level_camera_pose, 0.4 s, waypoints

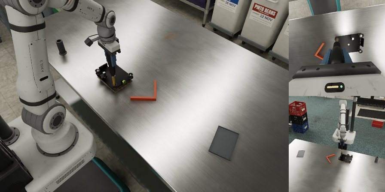R -161 713 837, 0 100 0, -64 0 77, 34. Base. Camera 923, -1 75 66, 100 1 0
R460678459500600500436500577034 B500500500

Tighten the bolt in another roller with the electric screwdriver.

R460680459500600500436500577000
